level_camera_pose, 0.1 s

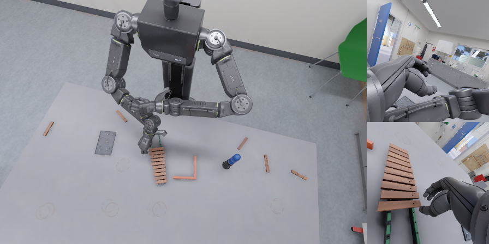R -149 1086 299, 1 100 0, -49 0 -87, 22, tips 13 21 105, 20 56 105, 5 56 105, -8 34 56, -18 33 50. L -195 796 450, -79 29 53, 61 35 71, 32, tips 12 -17 104, 20 -62 106, 6 -62 105, -8 -34 55, -18 -33 50. Base. Camera 1137, 5 92 40, 100 -5 0
R463771325501600500451500413022t500500500i500500500m500500500r500500500l500500500 L451699363421529553561535571032t500500500i500500500m500500500r500500500l500500500 B500500500

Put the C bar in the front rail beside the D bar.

R460763322505600501452503412023t499501500i500501500m500501500l500501499 L467702360418531548557535575032r500500499l500500499
